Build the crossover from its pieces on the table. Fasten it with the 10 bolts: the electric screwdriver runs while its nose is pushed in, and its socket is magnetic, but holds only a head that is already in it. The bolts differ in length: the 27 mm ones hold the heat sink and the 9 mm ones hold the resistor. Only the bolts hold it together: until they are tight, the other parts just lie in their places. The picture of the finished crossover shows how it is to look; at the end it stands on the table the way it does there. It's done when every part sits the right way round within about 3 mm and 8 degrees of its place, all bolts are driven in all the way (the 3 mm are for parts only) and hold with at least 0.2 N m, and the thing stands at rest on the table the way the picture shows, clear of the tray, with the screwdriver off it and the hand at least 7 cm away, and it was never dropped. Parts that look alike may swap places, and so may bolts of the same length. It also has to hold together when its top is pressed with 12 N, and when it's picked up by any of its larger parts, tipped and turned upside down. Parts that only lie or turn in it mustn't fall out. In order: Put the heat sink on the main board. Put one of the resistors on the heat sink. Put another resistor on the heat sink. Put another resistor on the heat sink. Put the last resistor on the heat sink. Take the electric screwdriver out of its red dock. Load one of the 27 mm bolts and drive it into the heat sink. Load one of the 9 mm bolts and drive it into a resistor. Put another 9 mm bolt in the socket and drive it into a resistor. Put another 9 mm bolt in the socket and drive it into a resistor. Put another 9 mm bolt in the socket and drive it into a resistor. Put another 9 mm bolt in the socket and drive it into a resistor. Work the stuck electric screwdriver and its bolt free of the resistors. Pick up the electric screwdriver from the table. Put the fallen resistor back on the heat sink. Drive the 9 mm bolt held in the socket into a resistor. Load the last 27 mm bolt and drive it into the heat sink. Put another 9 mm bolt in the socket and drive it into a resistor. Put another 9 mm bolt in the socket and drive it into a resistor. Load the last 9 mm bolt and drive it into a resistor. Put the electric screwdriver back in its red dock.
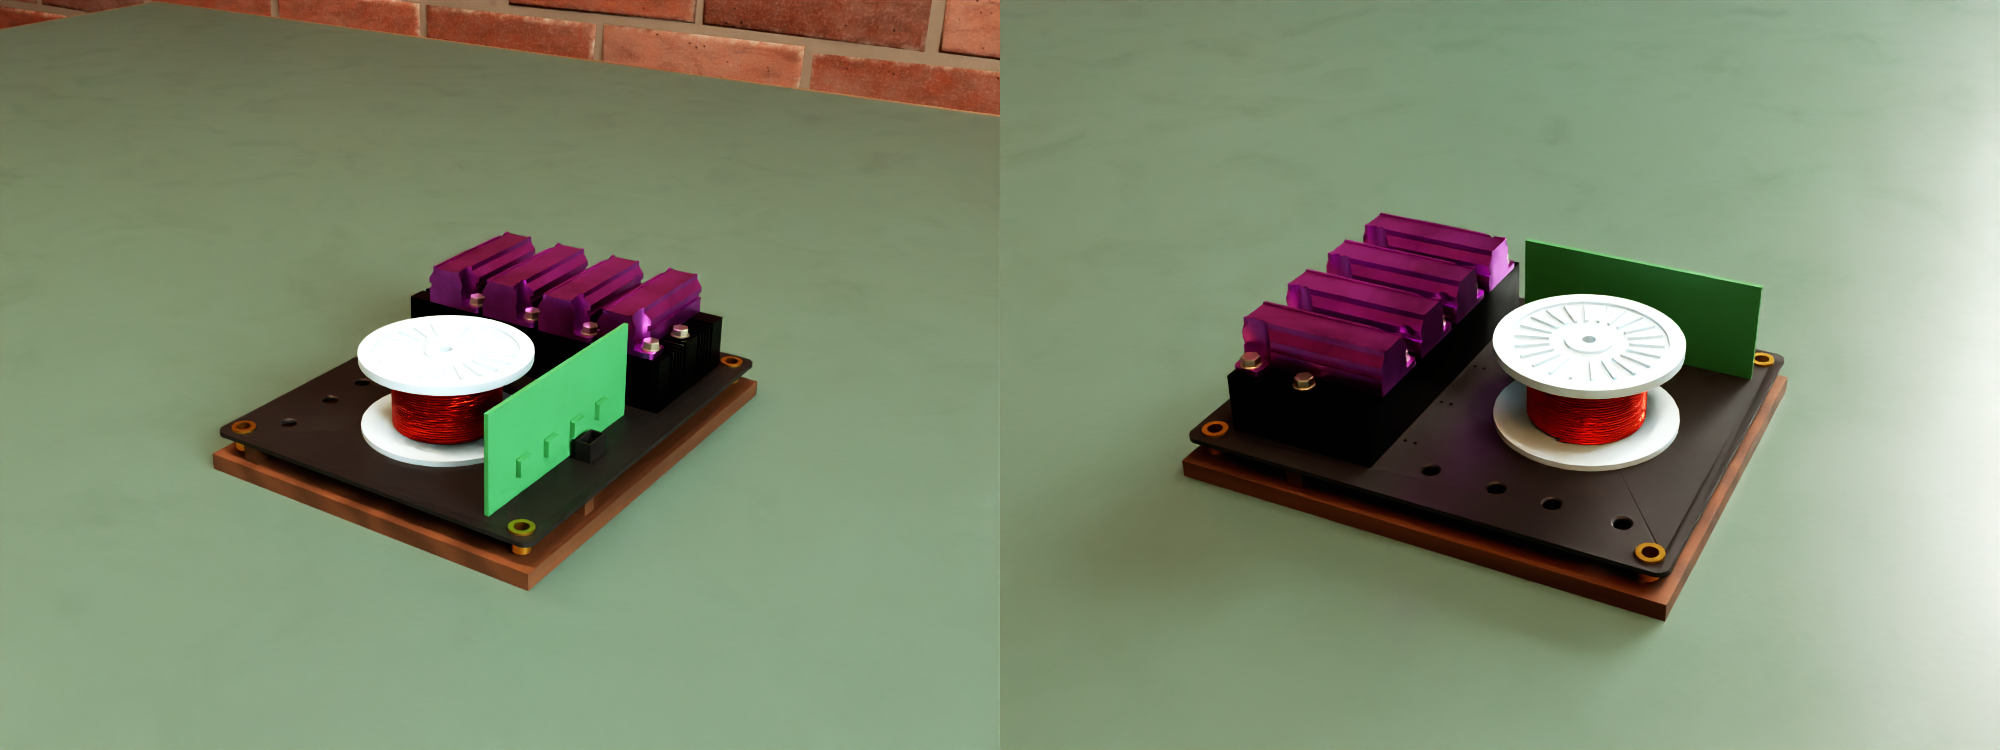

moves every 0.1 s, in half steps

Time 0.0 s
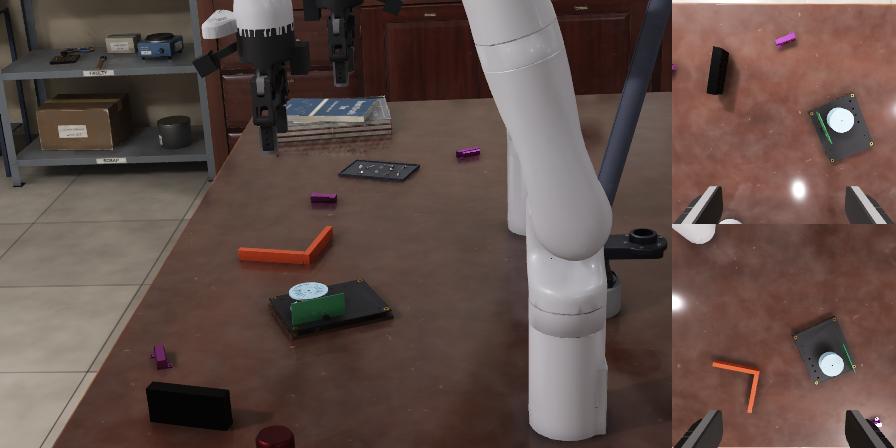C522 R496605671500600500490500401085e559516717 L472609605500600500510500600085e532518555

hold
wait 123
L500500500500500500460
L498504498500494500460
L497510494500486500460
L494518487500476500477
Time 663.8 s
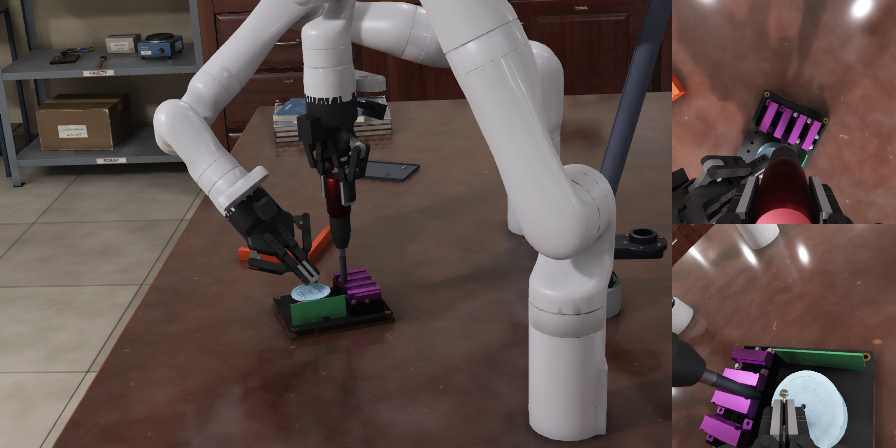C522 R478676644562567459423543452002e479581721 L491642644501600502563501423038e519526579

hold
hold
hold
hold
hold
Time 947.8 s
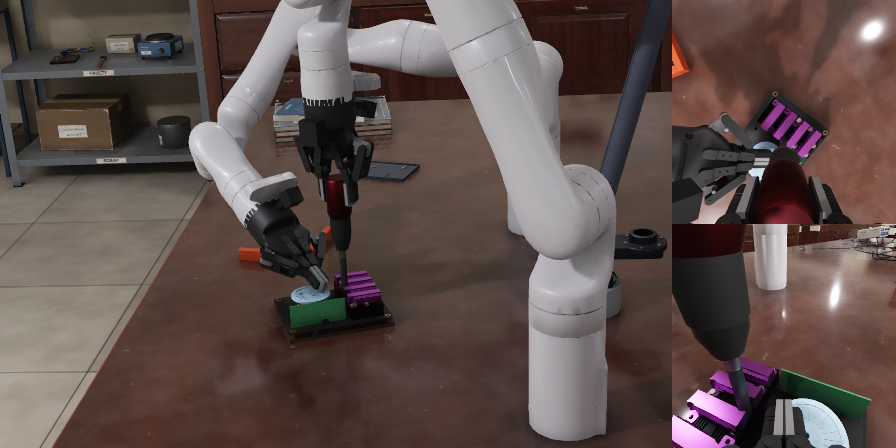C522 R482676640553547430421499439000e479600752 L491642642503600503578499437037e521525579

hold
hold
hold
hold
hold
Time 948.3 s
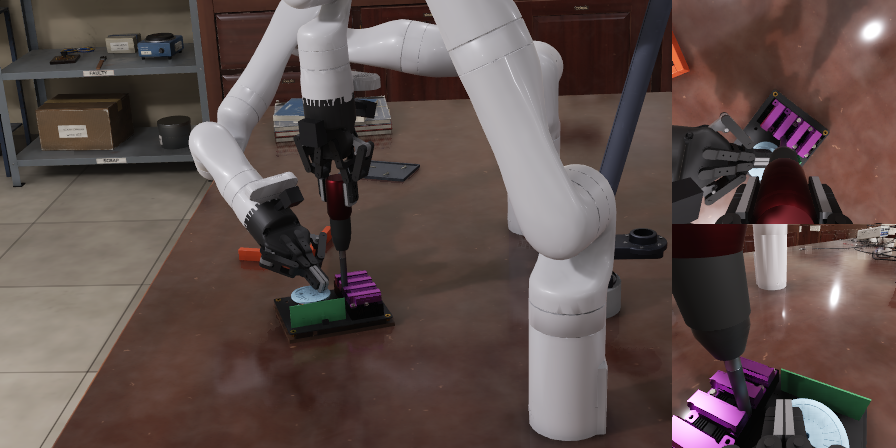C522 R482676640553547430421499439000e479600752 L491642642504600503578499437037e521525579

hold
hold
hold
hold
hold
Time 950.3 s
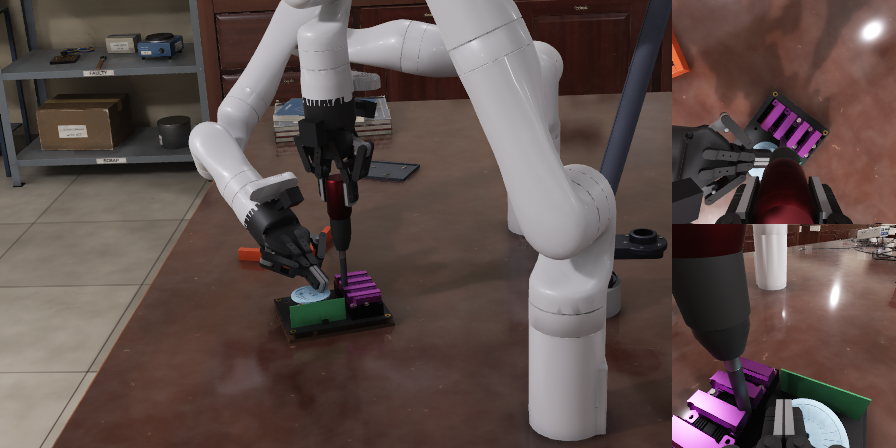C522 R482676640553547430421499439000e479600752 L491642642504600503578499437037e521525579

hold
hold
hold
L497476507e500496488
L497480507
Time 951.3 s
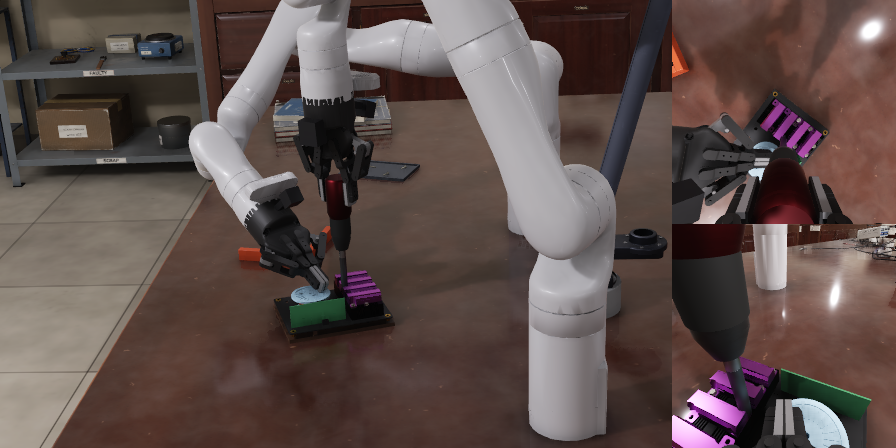C522 R482676640553547430421499439000e479600752 L491642642504600502578498437037e520526579

hold
hold
hold
hold
hold
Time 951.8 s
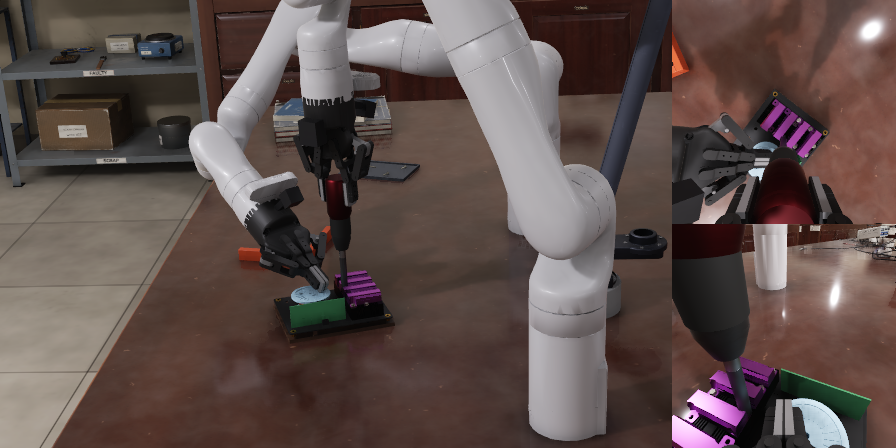C522 R482676640553547430421499439000e479600752 L491642642504600502578499437037e520525579

hold
hold
hold
hold
hold
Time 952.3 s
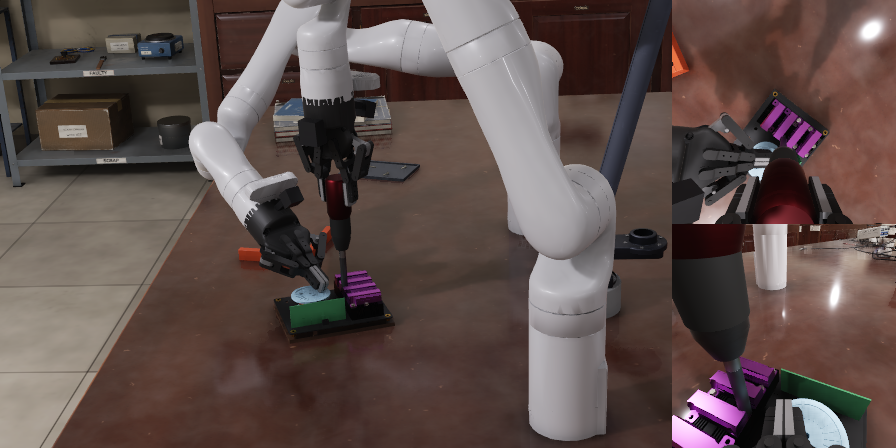C522 R482676640553547430421499439000e479600752 L491642642504600502578498437037e520525579

hold
hold
hold
hold
hold
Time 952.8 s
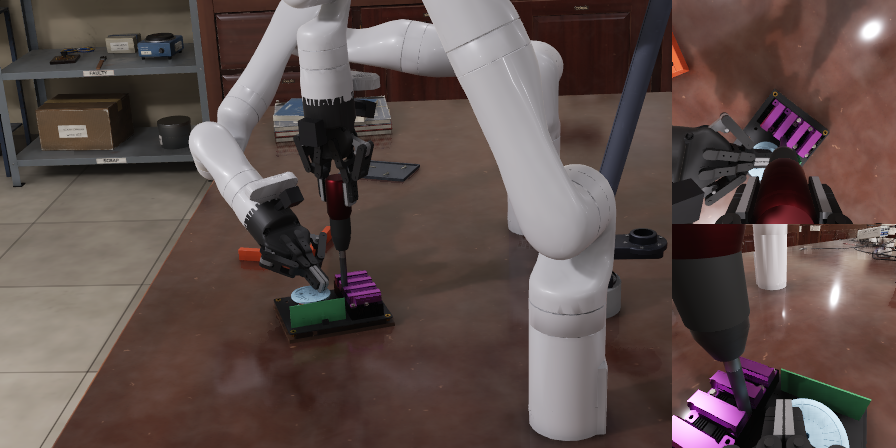C522 R482676640553547430421499439000e479600752 L491642642504600502578498437037e520525579

hold
hold
hold
hold
hold
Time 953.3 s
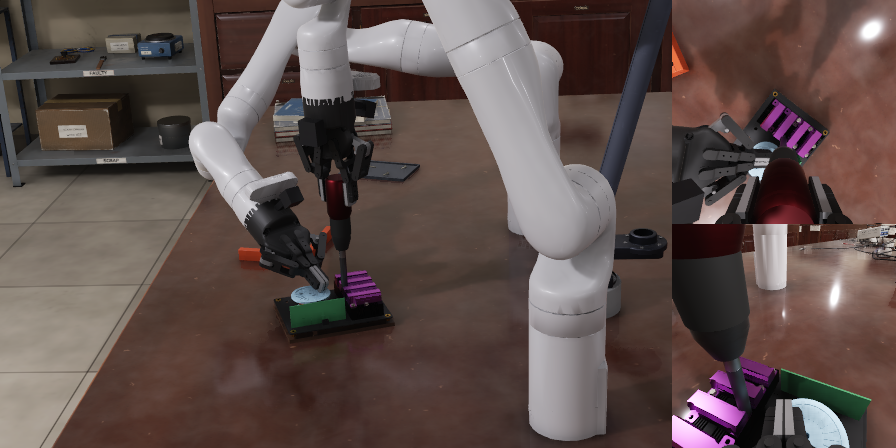C522 R482676640553547430421499439000e479600752 L491642642504600502578498437037e520525579

hold
hold
hold
hold
hold
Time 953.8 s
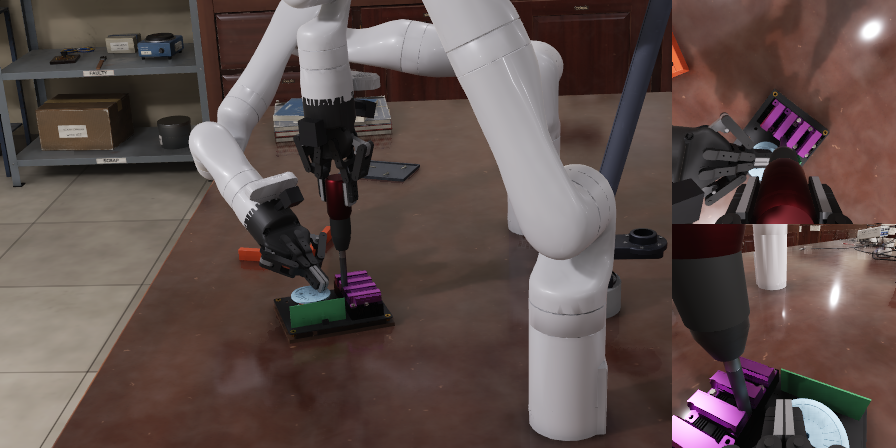C522 R482676640553547430421499439000e479600752 L491642642504600502578499437037e520525579

hold
hold
hold
hold
hold
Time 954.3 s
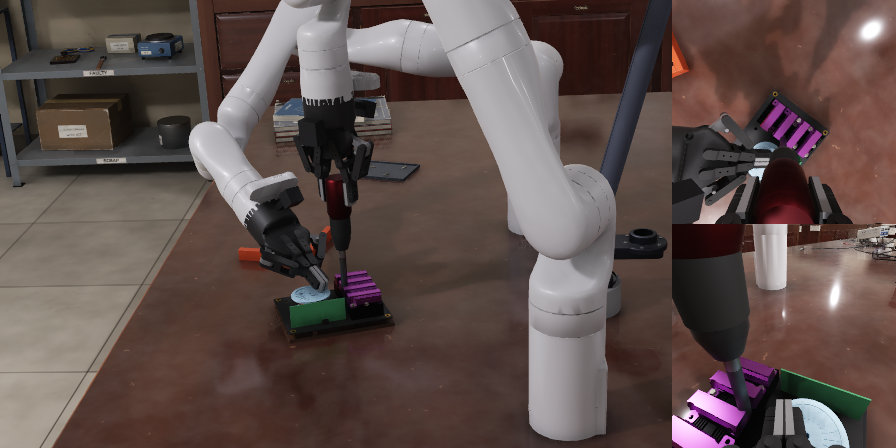C522 R482676640553547430421499439000e479600752 L491642642504600502578499437037e520525579

hold
hold
hold
hold
R501544506
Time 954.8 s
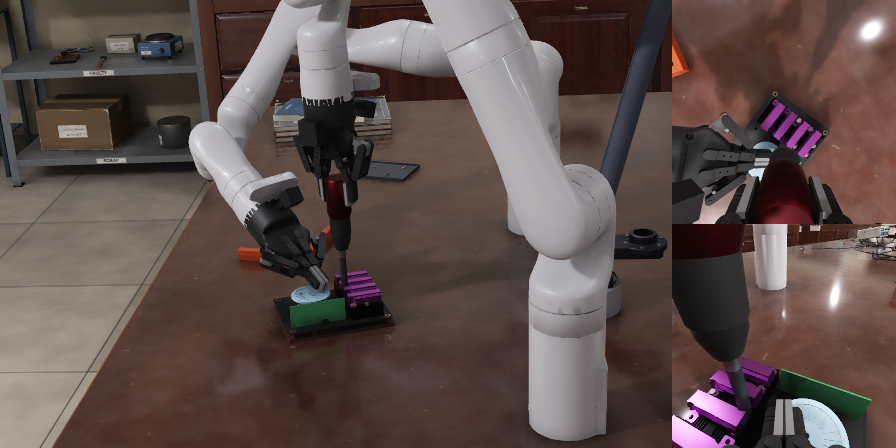C522 R482676640553547430421499439000e479600752 L491642642504600502578499437037e520525579

R501542506 L498500500504500499500
R501540506 L498500498
R501534504 L499500494
R501528504 L499500492504498499500
R500522502
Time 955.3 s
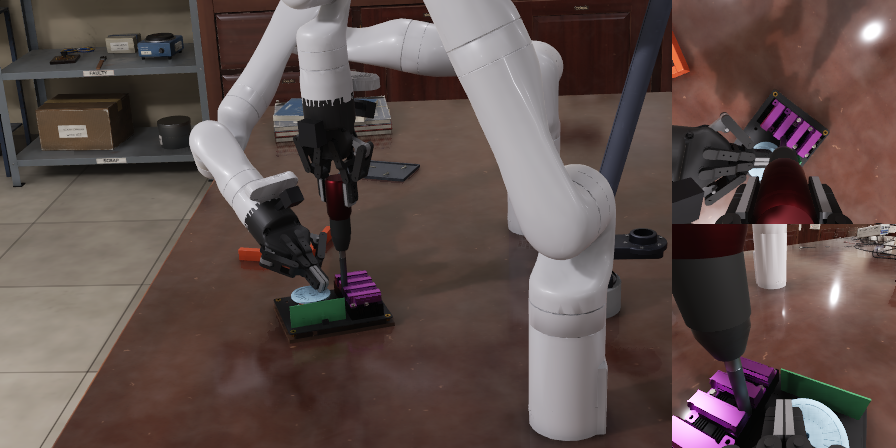C522 R482676640553548430421499439000e479599752 L491642641504600504578499437037e520525577

R500514502
R502506502 L497500496502500498500
R500498502
R496490503504498501500
R489486506505498503500
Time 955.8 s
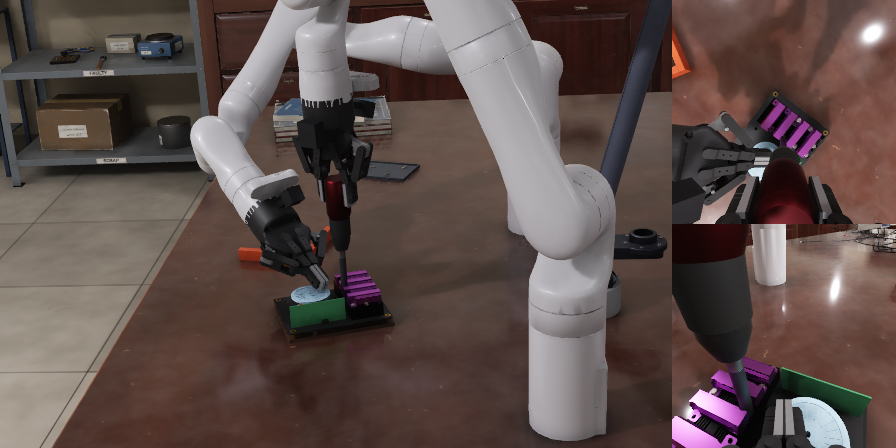C522 R482676640552550431420500440000e479596751 L491642641504600504578499438037e520525577

R477486508505496505500
R502502500500500500500 L500498500500500500500
hold
hold
hold
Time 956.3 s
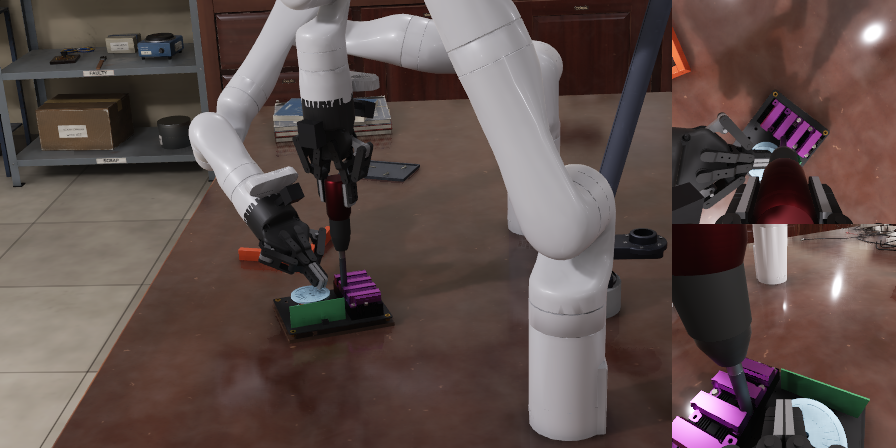C522 R481675640552551432421500439000e479595750 L491642641504600504578500438037e520525577

hold
hold
hold
hold
R500506500
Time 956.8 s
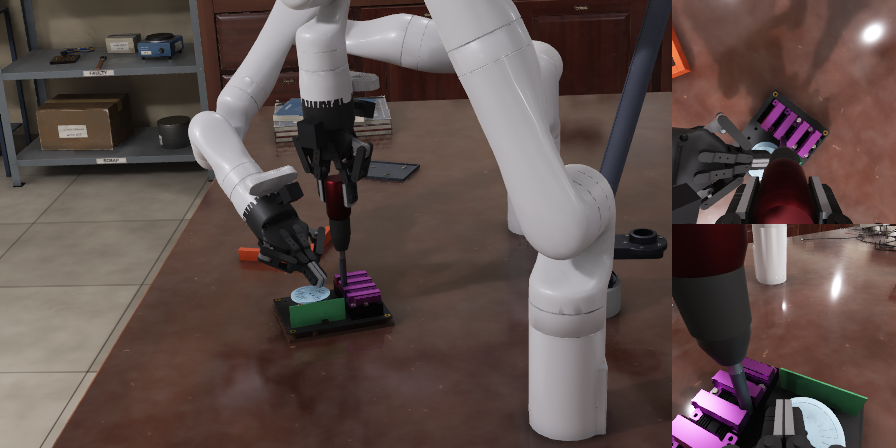C522 R481675641552551432421500439000e479595750 L491642641504600504578500438037e520525577

R500512500
R500516500
R498512500
R498516500
R498522500
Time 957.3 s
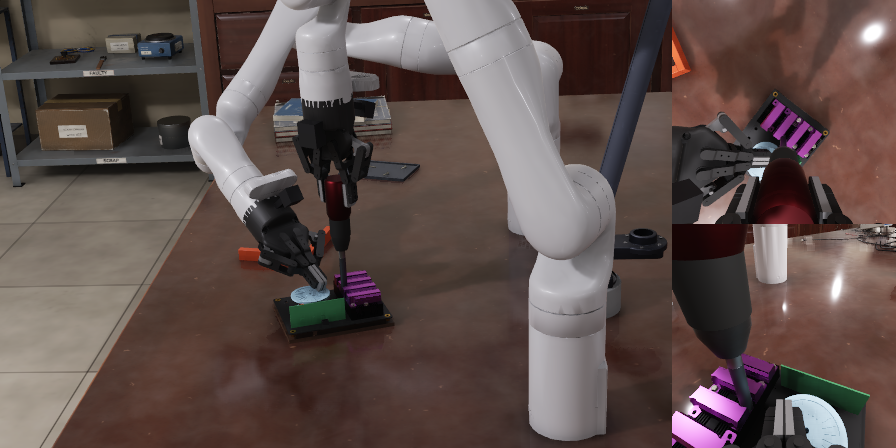C522 R481676641553551432421500439000e479596750 L491642641504600504578500438037e520525577

R498528500
R498534500
R498540500
R500542500
R500546500
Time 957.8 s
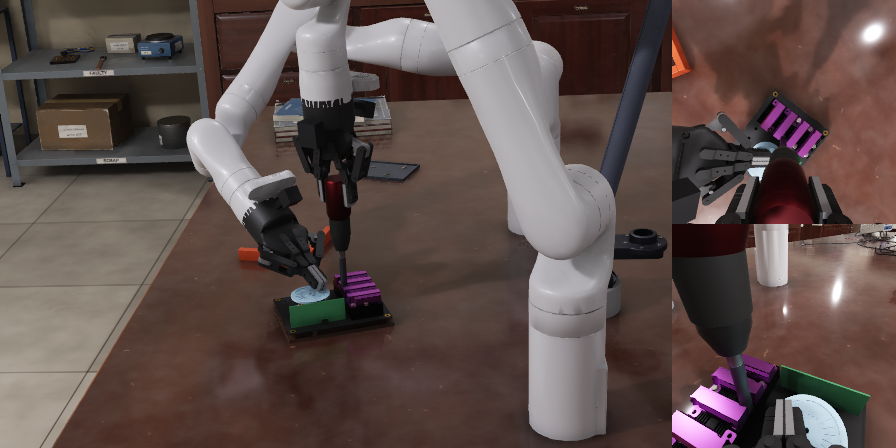C522 R481676641554549431421499438000e479598751 L491642641504600504578500438037e520525577

hold
hold
hold
R500548500
hold
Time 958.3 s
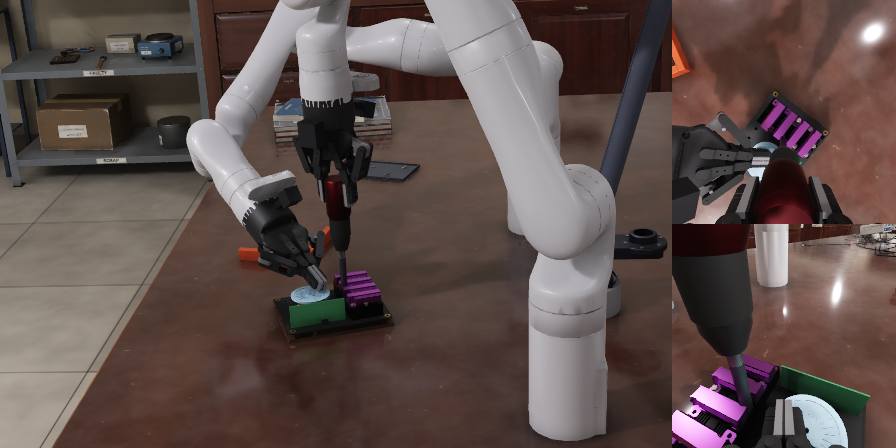C522 R481676641554549431421499438000e478599751 L491642641504600504578500438037e520525577

hold
hold
hold
hold
Re493526497
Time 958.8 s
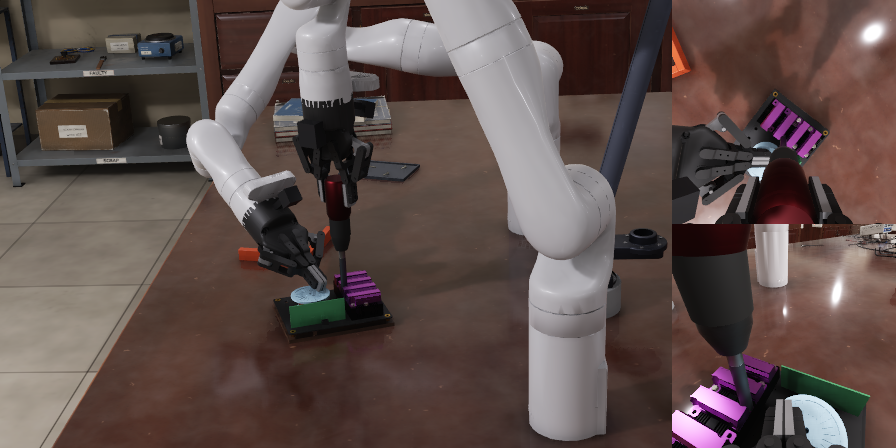C522 R481676641554548431421499438000e478599751 L491642641504600504578500438037e520525577

hold
hold
hold
hold
hold
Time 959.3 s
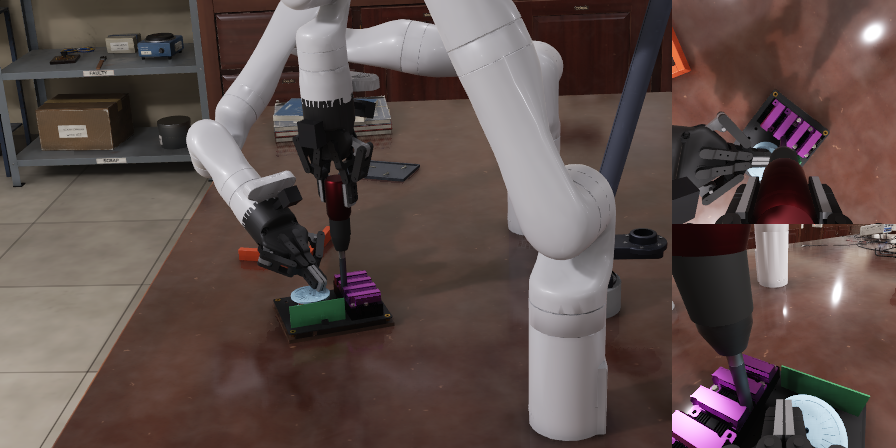C522 R481676641554548431421499438000e478599751 L491642641504600504578500438037e520525577

hold
hold
hold
hold
hold
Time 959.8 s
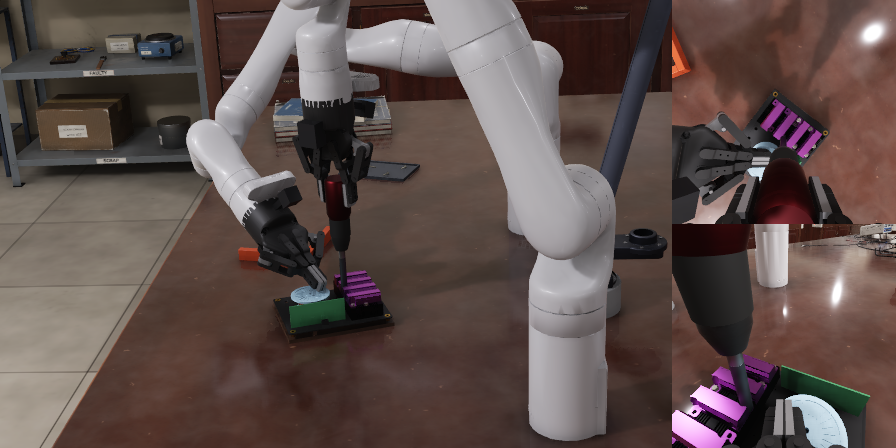C522 R481676641554548431421499438000e478599751 L491642641504600504578500438037e520525577

hold
hold
hold
hold
hold
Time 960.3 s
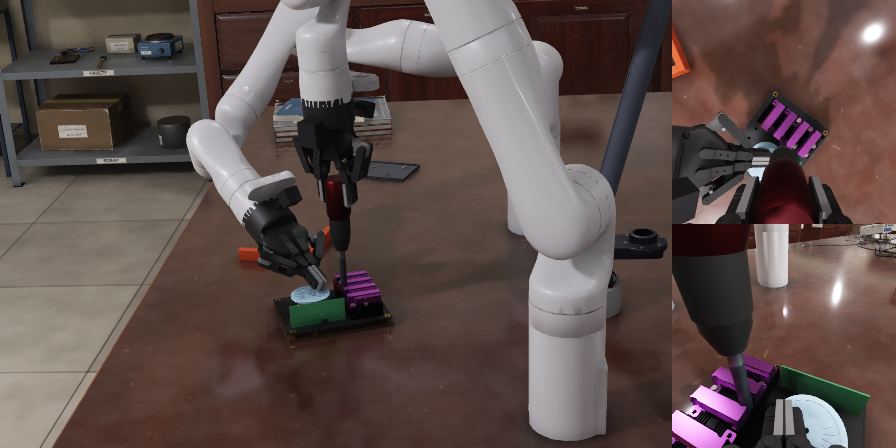C522 R481676641554548431421499438000e478599751 L491642641504600504578500438037e520525577

hold
hold
hold
hold
hold
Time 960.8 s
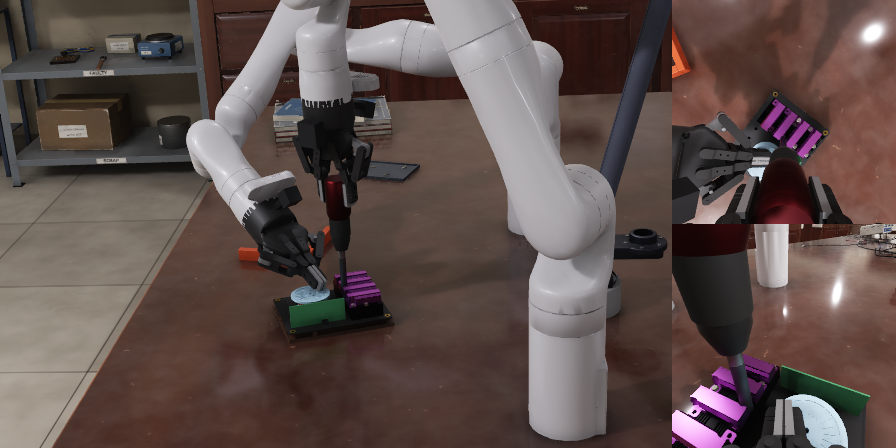C522 R481676641554548431421499438000e478599751 L491642641504600504578500438037e520525577

hold
hold
hold
hold
hold
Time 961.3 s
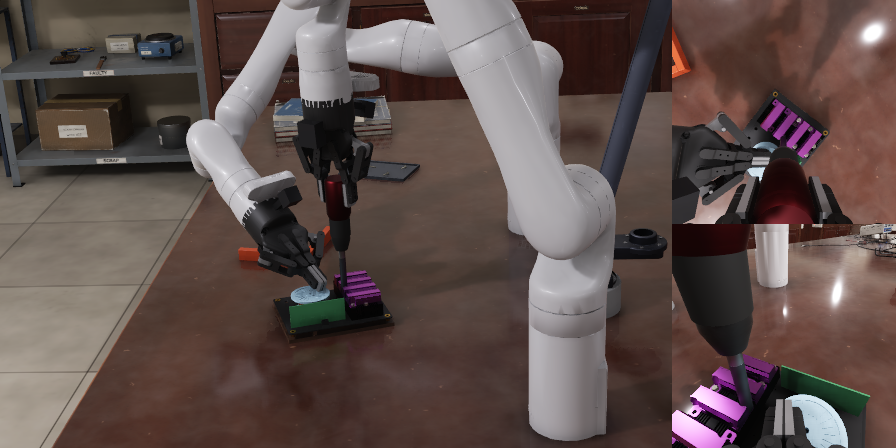C522 R481676641554548431421499438000e478600751 L491642641504600504578500438037e520525577

hold
hold
hold
hold
hold
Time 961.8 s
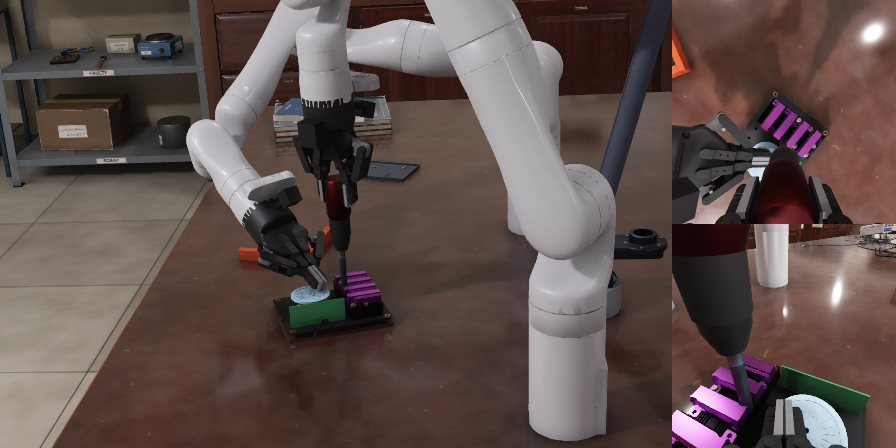C522 R481676641554548431421499438000e478600751 L491642641504600504578500438037e520525577

hold
hold
hold
hold
hold
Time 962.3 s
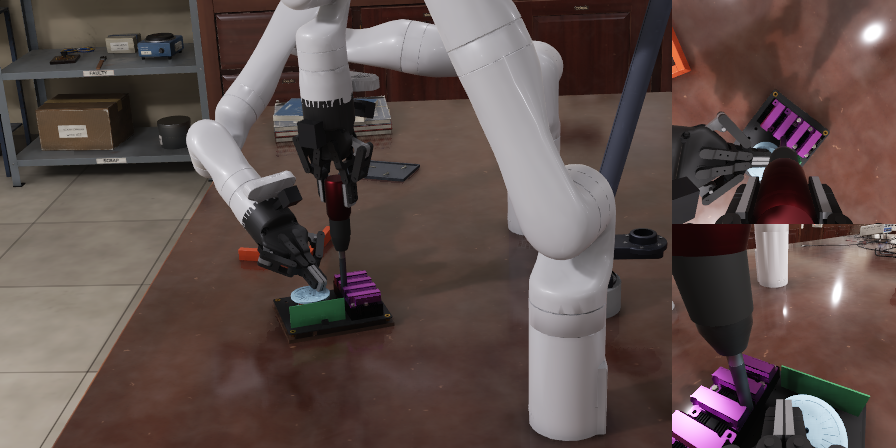C522 R481676641554548431421499438000e478600751 L491642641504600504578500438037e520525577

hold
hold
hold
hold
hold
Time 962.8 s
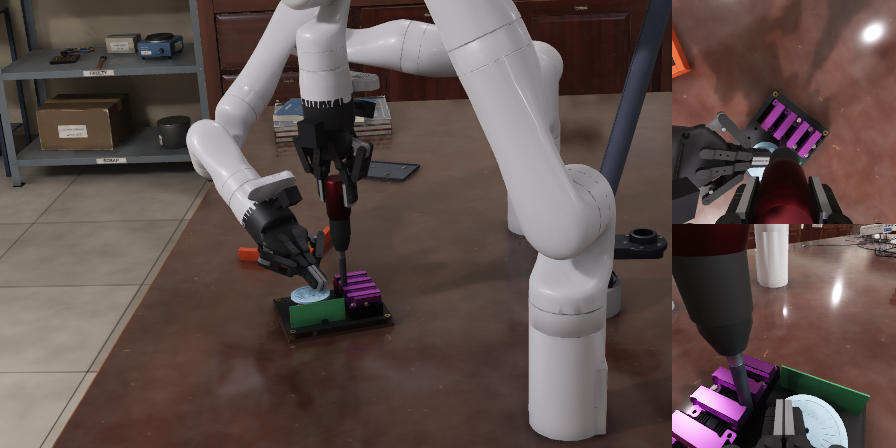C522 R481676641554548431421499438000e478600751 L491642641504600504578500438037e520525577

hold
hold
hold
hold
hold
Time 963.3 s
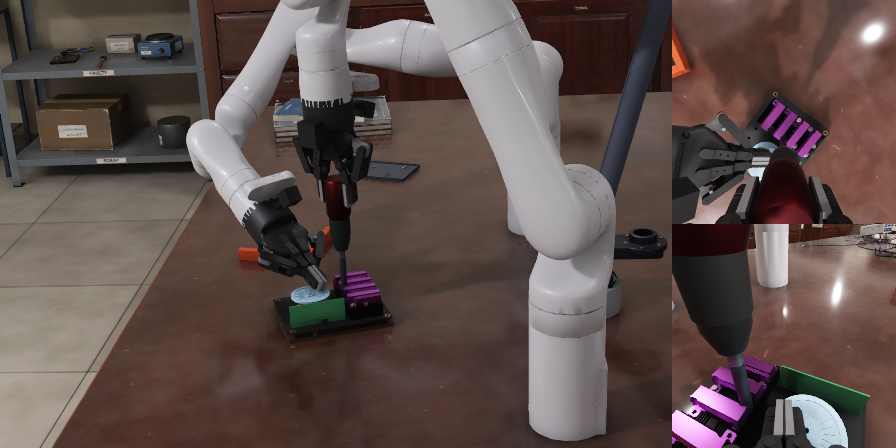C522 R481676641554548431421499438000e478600751 L491642641504600504578500438037e520525577

hold
hold
hold
hold
hold
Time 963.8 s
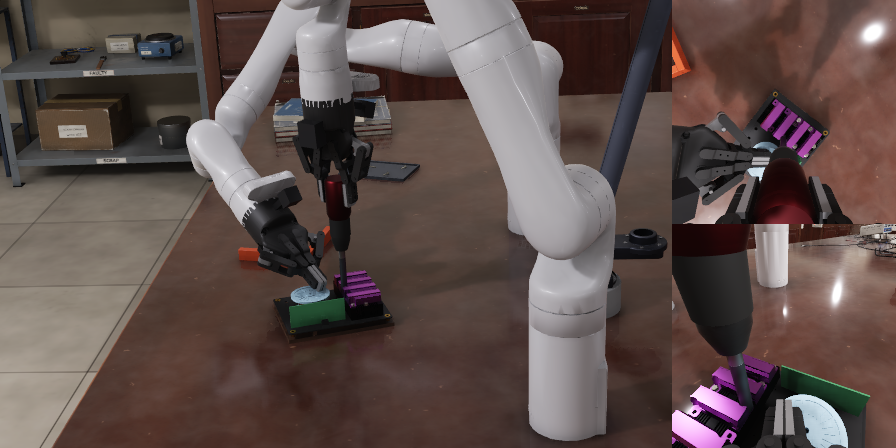C522 R481676641554548431421499438000e478600751 L491642641504600504578500438037e520525577

hold
hold
hold
hold
R500546500
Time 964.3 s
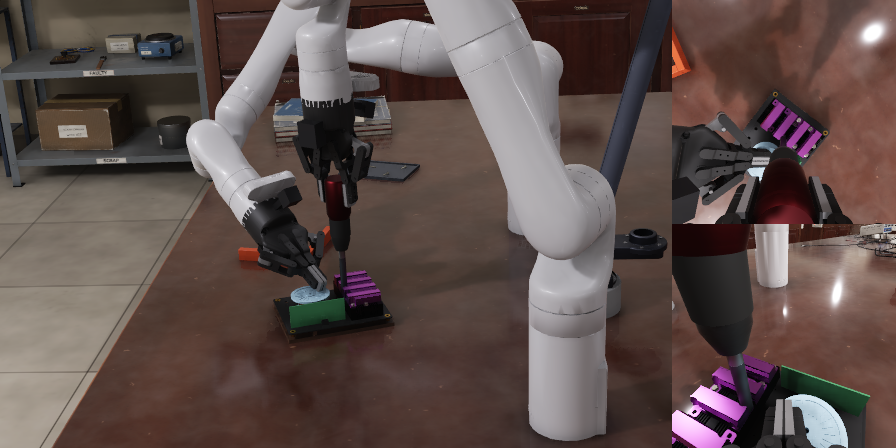C522 R481676641554548431421499438000e478600751 L491642641504600504578500438037e520525577

R500544500
R500542500
R500536500
R500528500
R500520500
